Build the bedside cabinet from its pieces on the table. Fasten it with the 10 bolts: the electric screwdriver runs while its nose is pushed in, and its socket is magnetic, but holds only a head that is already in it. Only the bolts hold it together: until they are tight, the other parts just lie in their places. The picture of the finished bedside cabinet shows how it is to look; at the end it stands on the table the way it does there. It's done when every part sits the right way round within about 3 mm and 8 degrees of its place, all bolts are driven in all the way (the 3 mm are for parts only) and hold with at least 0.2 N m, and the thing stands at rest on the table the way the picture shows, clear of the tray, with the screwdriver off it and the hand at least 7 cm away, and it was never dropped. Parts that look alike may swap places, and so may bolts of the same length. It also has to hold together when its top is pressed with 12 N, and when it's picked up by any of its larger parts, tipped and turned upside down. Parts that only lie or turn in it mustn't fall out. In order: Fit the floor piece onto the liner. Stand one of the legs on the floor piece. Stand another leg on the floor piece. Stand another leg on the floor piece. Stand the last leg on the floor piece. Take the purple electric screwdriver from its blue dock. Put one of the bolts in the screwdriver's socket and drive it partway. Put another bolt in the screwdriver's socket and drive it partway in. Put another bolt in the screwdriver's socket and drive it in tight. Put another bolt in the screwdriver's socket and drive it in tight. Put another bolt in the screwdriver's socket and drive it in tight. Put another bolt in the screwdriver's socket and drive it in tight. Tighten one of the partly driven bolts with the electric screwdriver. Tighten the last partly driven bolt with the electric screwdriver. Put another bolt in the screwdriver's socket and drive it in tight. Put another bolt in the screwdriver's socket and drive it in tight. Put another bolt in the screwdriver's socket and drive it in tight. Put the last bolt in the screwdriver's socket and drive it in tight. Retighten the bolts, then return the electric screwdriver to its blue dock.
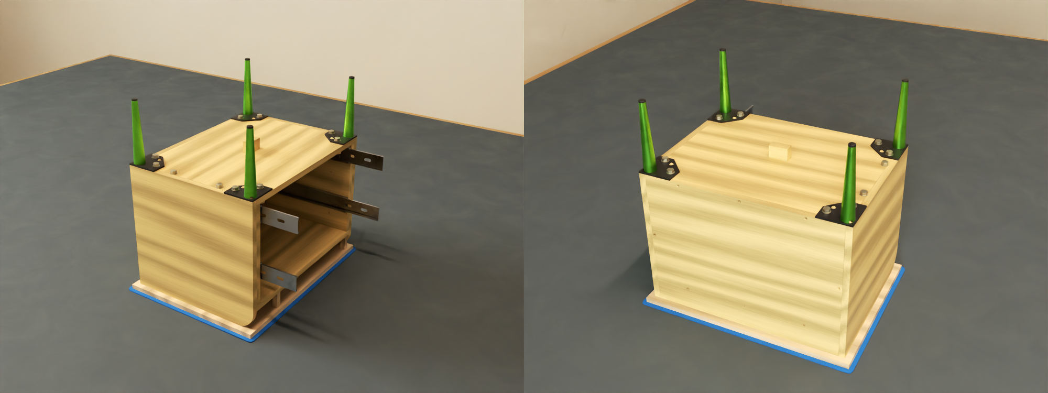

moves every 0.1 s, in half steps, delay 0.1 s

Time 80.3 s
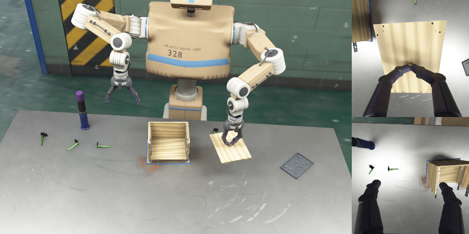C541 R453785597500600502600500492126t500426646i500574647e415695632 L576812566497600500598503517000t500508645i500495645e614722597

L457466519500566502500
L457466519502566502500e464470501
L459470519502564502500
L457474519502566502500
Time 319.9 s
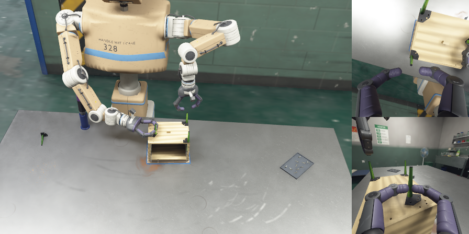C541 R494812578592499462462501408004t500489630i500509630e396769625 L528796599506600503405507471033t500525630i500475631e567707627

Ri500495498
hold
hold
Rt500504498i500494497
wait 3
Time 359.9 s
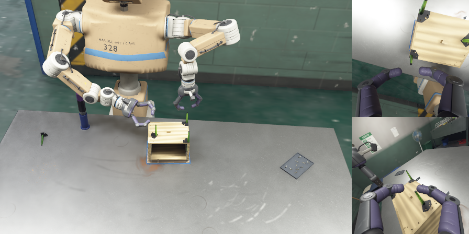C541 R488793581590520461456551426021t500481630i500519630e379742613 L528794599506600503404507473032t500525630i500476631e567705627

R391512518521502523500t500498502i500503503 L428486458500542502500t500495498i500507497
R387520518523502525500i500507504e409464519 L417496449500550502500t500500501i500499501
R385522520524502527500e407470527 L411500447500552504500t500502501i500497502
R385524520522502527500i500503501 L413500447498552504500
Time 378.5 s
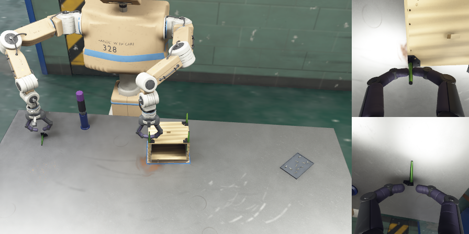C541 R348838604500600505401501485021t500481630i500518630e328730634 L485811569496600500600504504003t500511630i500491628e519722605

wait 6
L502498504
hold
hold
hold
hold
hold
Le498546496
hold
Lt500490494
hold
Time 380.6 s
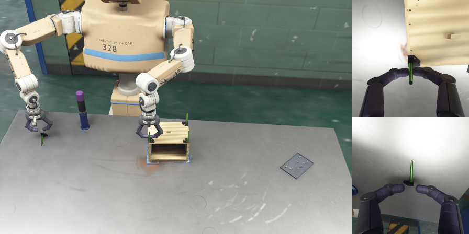C541 R348838604500600505401501485021t500481630i500518630e328730634 L485811569496600500600504504003t500511630i500491628e520727604

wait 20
Li500516488
hold
hold
hold
hold
hold
Lt500491494i500514490
Lt500496498i500506496
Lt500501500i500499500
Lt500503500i500497500
Lt500505500i500496500
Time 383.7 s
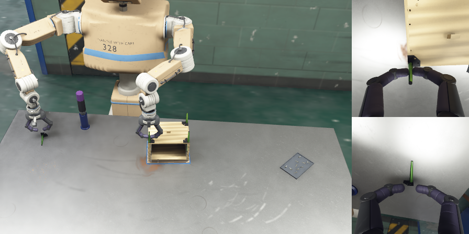C541 R348838604500600505401501485021t500481630i500518630e328730634 L485811569496600500600504504005t500512630i500490628e520727604

Lt500513501i500488501
Lt500510501i500489502
Li500492502
Lt500501499
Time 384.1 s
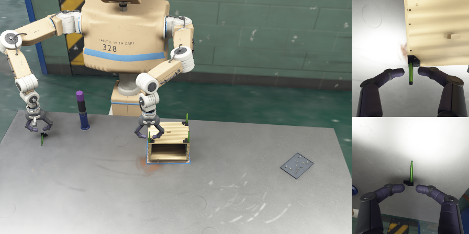C541 R348838604500600505401501485021t500481630i500518630e328730634 L485811569496600500600504504027t500523631i500479629e520727604

hold
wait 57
R500508502e502516498
R498524502
R496540506e506540496
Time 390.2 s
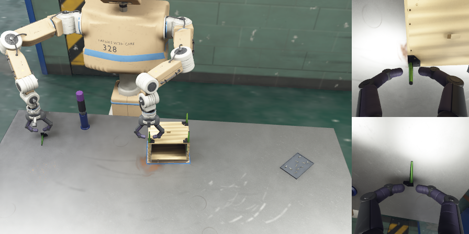C541 R348840604500600505401501485021t500481630i500518630e328731634 L485812570496600500600504504029t500524630i500478630e520728604

R498546506
R498546506500500502500
R498540502
R500528500
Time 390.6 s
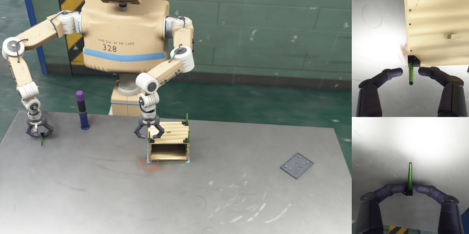C541 R347849605499600506401500485021t500481630i500518630e330738633 L485811570496600500600504504029t500524630i500478630e520727604

R500520502
R500508502
hold
hold
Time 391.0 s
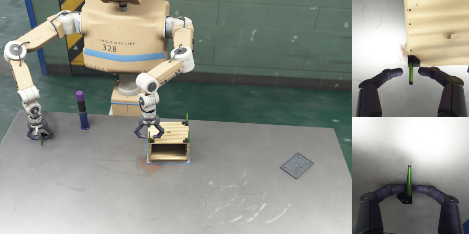C541 R347853605499600506401500485021t500481630i500518630e331742632 L485811569496600500600504504029t500524630i500478630e520727604

R502498502
hold
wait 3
R504496502498498500500
R506496502
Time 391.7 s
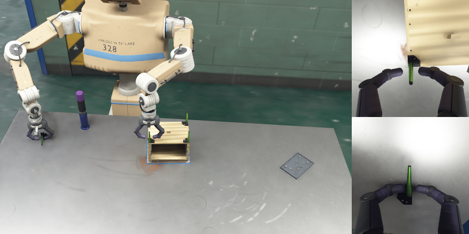C541 R347854605499600506401500485021t500481630i500518630e331742632 L485811569496600500600504504029t500524630i500478630e520727604

hold
R502498502
R502500502
Rt500506500i500495500
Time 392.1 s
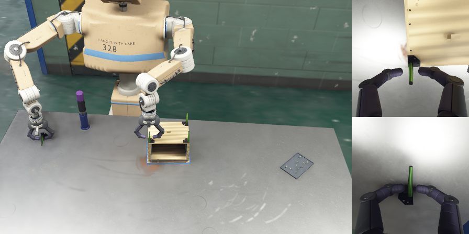C541 R347854605499600505401500484021t500481630i500518630e331742632 L485811569496600500600504504029t500524630i500478630e520727604

hold
Rt500505500i500495500
Rt500503500i500495500
Ri500495500
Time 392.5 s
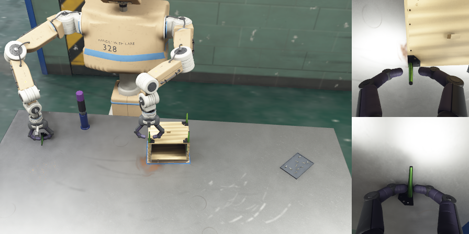C541 R348854604499600505401500484011t500486630i500514630e331742632 L485811569496600500600504504029t500524630i500478630e520727604

R500498502t500503500i500495500
Rt500499500i500499500
Rt500501499i500497498
Rt500502498i500495497
hold
Rt500504499i500495498
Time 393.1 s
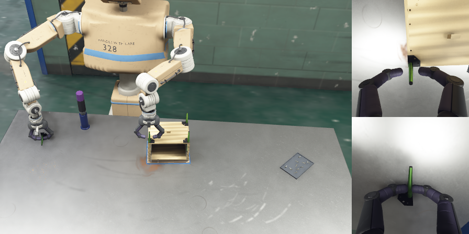C541 R347854604499600505401500484005t500488629i500510630e331742632 L485811569496600500600504504029t500524630i500478630e520727604

R502498504
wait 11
Re493530512
hold
R500500504i500494497
hold
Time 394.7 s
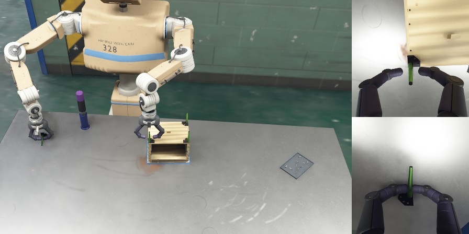C541 R347854605499600505401500484004t500489629i500510630e330745634 L485811570496600500600504504029t500524630i500478630e520728604

hold
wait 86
Li500499500
R500490502 L502486502
R500476502 L502468502t500501500e494472502
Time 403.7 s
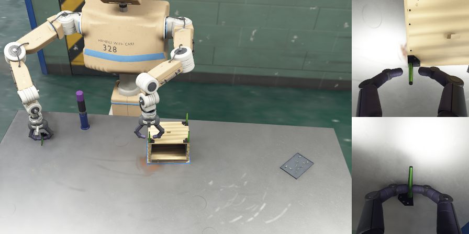C541 R347854605499600505401500484004t500489629i500510630e330745634 L485811569496600500600504504030t500524630i500477630e520728604

R502464502t500503498 L502450502i500498500e494452504
R502458504 L504438504e492442508
R502466502 L504436504t500501500
R502484504 L506450506e492456508
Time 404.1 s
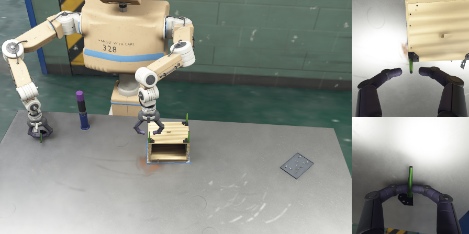C541 R347848604499600504401500484004t500489630i500510630e328742635 L485803569496600500600504504032t500524630i500476630e520719605

L504466504
hold
L502496504
hold
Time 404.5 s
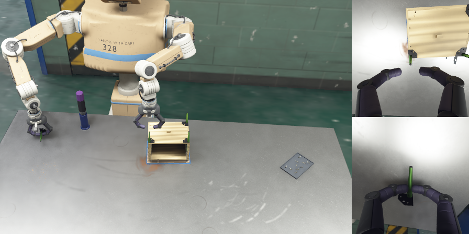C541 R347847605499600505401500484004t500489630i500510630e328741635 L485796569496600500600504504033t500525630i500475630e520713607

hold
hold
hold
R502488502 L500490504
R502472502 L500476504e494500496
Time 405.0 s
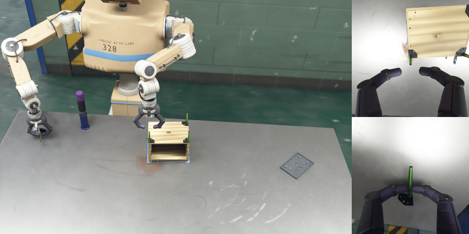C541 R347847605499600505401500484004t500489630i500510630e328741635 L485796569496600500600504504033t500525630i500475630e520713607

R502456502e500480506 L500458504
R502446502 L502448506
R500448504e500472506 L502448504e492464498
R500454504 L502454504e494466496
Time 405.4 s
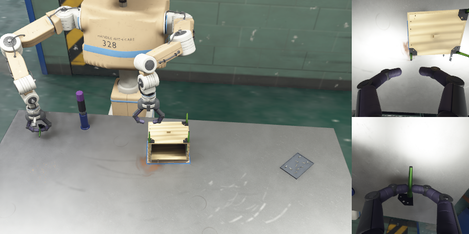C541 R347838605499600505401500484004t500489630i500510630e327736637 L485787569496600500600504504033t500525630i500475630e519708607

R502464500e508480502 L502466504
hold
R502496504t500504498 L504498504
Ri500495498
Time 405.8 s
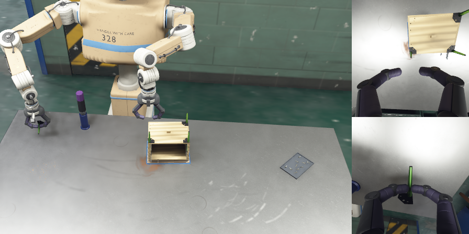C541 R347833605499600505401500484004t500489629i500509630e327732638 L485782569496600500600504504033t500525630i500475630e519702606

hold
hold
hold
hold
B496504500
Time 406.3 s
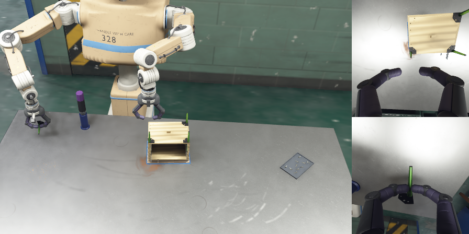C541 R347833605499600505401500484003t500489630i500509630e327732638 L485782569496600500600504504033t500525630i500475630e519703606

B487514500
B476526500
B469534500
L511496511 B469533500
